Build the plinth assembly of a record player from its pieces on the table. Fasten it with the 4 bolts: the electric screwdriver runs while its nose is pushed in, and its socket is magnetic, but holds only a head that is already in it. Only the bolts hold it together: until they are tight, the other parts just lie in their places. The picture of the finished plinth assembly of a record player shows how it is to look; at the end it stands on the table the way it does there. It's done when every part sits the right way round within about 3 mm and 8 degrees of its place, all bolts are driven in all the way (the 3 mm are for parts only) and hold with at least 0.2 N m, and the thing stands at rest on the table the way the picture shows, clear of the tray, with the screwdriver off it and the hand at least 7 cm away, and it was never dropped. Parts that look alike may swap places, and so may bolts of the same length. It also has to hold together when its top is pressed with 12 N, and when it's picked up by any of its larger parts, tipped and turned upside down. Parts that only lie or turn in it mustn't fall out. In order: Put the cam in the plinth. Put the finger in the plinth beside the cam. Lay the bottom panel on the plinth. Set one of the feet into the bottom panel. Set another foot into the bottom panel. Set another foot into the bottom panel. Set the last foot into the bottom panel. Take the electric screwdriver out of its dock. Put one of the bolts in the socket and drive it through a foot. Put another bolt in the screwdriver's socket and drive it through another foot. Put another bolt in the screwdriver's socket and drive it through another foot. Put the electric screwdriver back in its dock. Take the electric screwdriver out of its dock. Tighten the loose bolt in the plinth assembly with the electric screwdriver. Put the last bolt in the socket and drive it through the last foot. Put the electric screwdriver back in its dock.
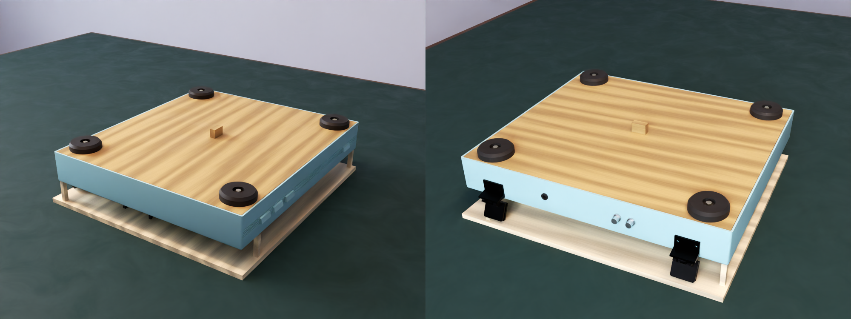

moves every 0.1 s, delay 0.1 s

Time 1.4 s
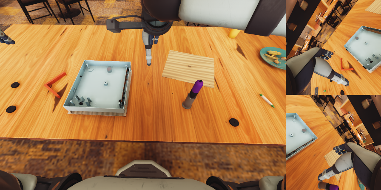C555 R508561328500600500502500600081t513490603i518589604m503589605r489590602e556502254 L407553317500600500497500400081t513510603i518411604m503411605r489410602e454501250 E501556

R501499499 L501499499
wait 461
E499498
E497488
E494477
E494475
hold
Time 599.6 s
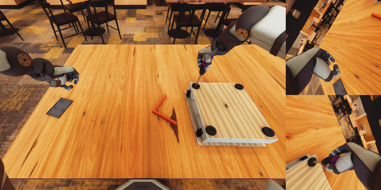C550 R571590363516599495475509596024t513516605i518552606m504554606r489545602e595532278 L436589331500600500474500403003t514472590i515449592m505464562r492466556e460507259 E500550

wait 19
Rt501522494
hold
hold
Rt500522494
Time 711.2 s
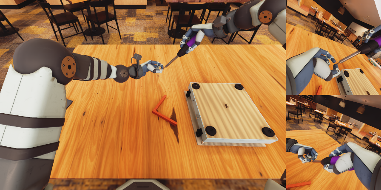C550 R545566363450586491465489593025t513515604i517552606m504553606r490546603e600539279 L527591361598518489493482402002t515471591i516451592m506463559r492466552e459536293 E500550

R500497498 L498500498m500500502
R504493498 L495505498t500501500i499499500m500500501
R510489498500500498500 L490510498m500500501
R520494498500501493500 L480510496501501504500e496504503
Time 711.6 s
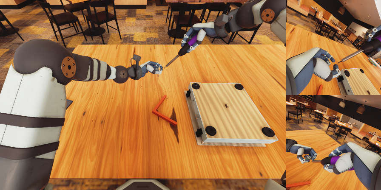C550 R547565363451586491465489593025t513515604i518552606m504553606r490546603e600539279 L526593360598518489493482402003t514472591i515449592m506464562r492466555e459537293 E500550

R530502498501502488500 L471508493503502508500
R536508497501502484500 L466504489504503512500
R539510497501502482500 L464501487504503515500
R538511497500503481500 L462499486505504517500
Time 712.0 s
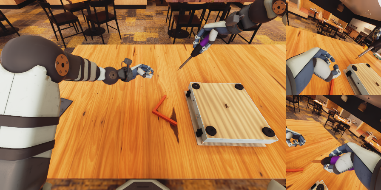C550 R560567363467594493466495594025t513515604i518552606m504553606r490546603e599535276 L514596357594531488492485402004t514473591i515449592m506464562r492466555e457534292 E500550

R537511497500503481500i499489496 L461498486505504517500i500500499
R537512497501503481500 L462499486505504517500
R538513497501502481500 L462499486505504517500
R536513497500502482500 L463500486504504517500
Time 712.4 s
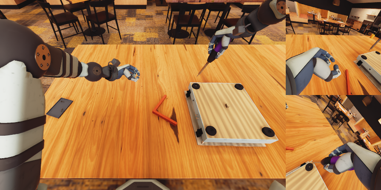C550 R578573362493600495470503595025t513515604i517552606m504553606r490546603e597530274 L498597352583555486490490401004t514473591i515449591m506464562r492466555e455526286 E500550

R532512498500503483500 L464500487504504517500e506489488
R524509498501502487500 L463499487505504517500
R516506498501501491500 L462498487505504517500
R508502498 L462498486505504517500
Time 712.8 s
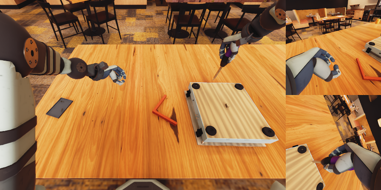C550 R591578362514599495473508596025t513515604i517552606m504553606r490546603e596529273 L482598347566574487487494401004t514473591i515449591m506464562r492466555e457520280 E500550

L462499486505503517500
R499498498 L462500486505503517500
L463501486504504517500
L463501486504504517500
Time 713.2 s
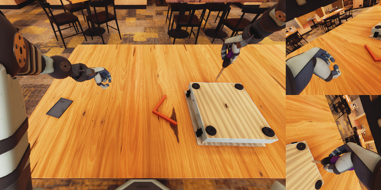C550 R593579362517599495474509596025t513515604i517552606m504553606r490546603e597529273 L465598342544589490483497401004t514473591i515449591m506464562r492466555e459516275 E500550

Ri499490497 L463501486505504517500
L463501486505504517500e509499496
Rt500521495 L463500486504503517500
Ri500489496 L466500487504503516500
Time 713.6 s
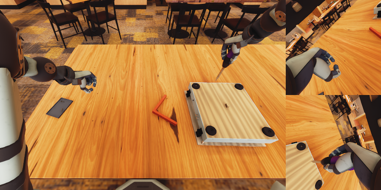C550 R593578362516599495474509596025t513516604i517552606m504553606r490546603e597529273 L449599336521598495478499402004t514473591i515449591m506464562r492466555e462514272 E500550

L470500487504503514500
L477500490503502511500
L485500494502502507500
L492500497501501504500
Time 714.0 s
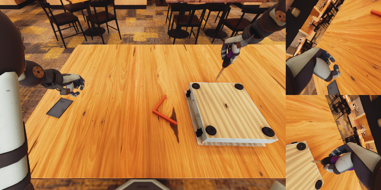C550 R593578362516599495474509596025t513515605i518552606m504553606r490546603e597529273 L437599332502600499475500403004t514473591i515449591m506464562r492466555e464514270 E500550

hold
L499500499
hold
hold
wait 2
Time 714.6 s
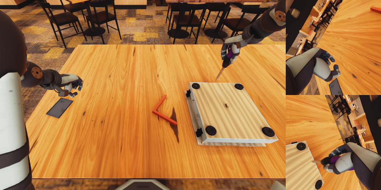C550 R593579362516599495474509596025t513515605i518552606m504553606r490546603e597529273 L436599332500600500474500403004t514473591i515449591m506464562r492466555e464514270 E500550

hold
hold
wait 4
R499497499
R499492499
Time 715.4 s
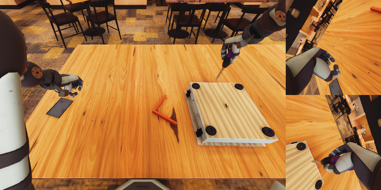C550 R593578362516599495474509596025t513515605i518552606m504553606r490546603e597529273 L436599332500600500474500403004t514473591i515449591m506464562r492466555e464514270 E500550

R498485497
R493481489500500501500e499496496
R487482480501500502500t499521495
R480490470501500504500
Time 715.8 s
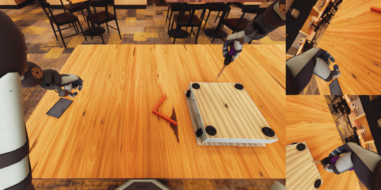C550 R592574361516599495474509596025t513515605i518552606m504553606r490546603e596527272 L436599332500600500474499403004t514473591i515449591m506464562r492466555e465514270 E500550

R475497463502501506500
R473501460502501506500i499490497
R473503461501500506500
R474503465501500506500
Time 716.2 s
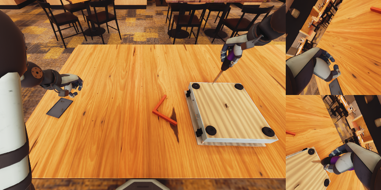C550 R582572347509600498474504597025t512515605i518551606m504553606r490546603e606528261 L436599332500600500474500403004t514473591i515449591m506464562r492466555e464514270 E500550

R476502469501500505500t500522494
R481501476501500504500
R487500483501500503500
R493500491
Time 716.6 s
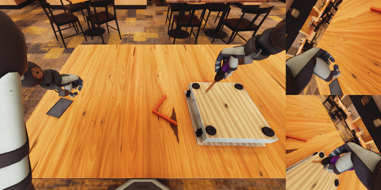C550 R573574334502600500474500597025t512515604i517552606m504553606r490546603e612531253 L436599332500600500474500403004t514473591i515449591m506464562r492466555e464514270 E500550

hold
hold
R499498499
hold
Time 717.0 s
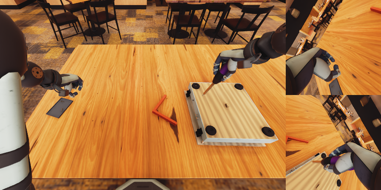C550 R571574332500600501474500597025t512515604i517552606m504553606r490546603e613532252 L436599332500600500474500403004t514473591i515449591m506464562r492466555e464514270 E500550

B500494500
B500481500
B500466500
Rt501521494 B500454499
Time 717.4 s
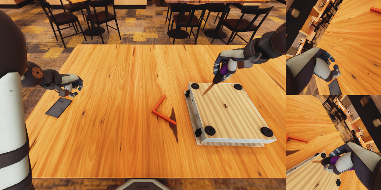C550 R572574332501600500474500597025t512515604i517552606m504553606r490546603e615532252 L437600332500600500474500403004t514473591i515449591m506464562r492466555e467514270 E500550

B500447499
B499447499
B499452499
B500462499
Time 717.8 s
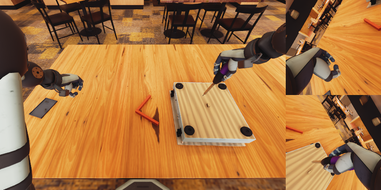C550 R571575332500600500474500597025t513515604i517552606m504553606r490546603e612532252 L436599332499600500474499403004t514473591i515449591m506464562r492466555e463514270 E500550

B500476500
hold
hold
hold
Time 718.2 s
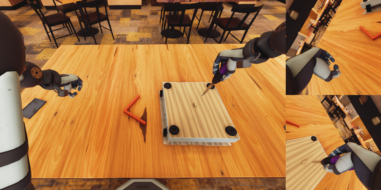C550 R570575332500600500474500597025t513515604i517552606m504553606r490546603e611532252 L435599332499600500474499403004t514473591i515449591m506464562r492466555e462514270 E500550

hold
hold
hold
hold
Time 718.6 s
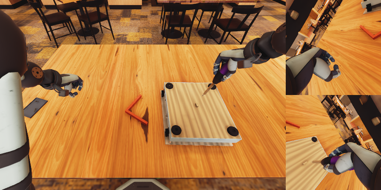C550 R571574332500600500474500597025t513515604i517552606m504553606r490546603e613532252 L436599332500600500474500403004t514473591i515449591m506464562r492466555e465514270 E500550

hold
hold
hold
Ri499490496
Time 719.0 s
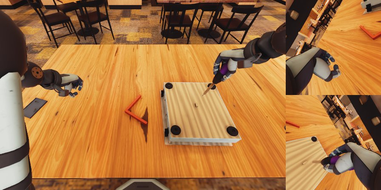C550 R571574332500600500474500597025t513515604i517552606m504553606r490546603e613532252 L436599332500600500474500403004t514473591i515449591m506464562r492466555e465514270 E500550

Rt500521495
hold
hold
Ri500490497
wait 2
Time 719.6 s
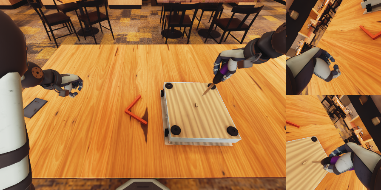C550 R571574332500600500474500597025t513515604i517552605m504553606r490546603e613532252 L436599332500600500474500403004t514473591i515449591m506464562r492466555e464514270 E500550

hold
hold
hold
hold
hold
